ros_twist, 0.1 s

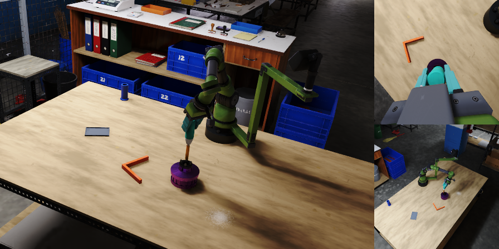R 317 294 249, 10 -40 -91, -97 -25 0, 38. Camera 853 1462 948, -36 -80 -47, -93 36 10

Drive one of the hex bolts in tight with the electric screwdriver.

twist: {linear: {x: 0.000, y: 0.000, z: 0.000}, angular: {x: 0.00, y: 0.00, z: 0.00}}
gripper: {position: 0.000}
